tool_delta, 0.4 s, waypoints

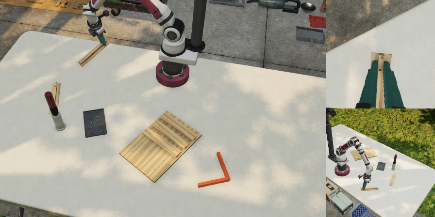R -308 1165 1403, 11 96 24, 71 9 -69, 9. Camera 1241, 1 77 63, 100 -1 0

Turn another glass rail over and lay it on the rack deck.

R524497443519548485491
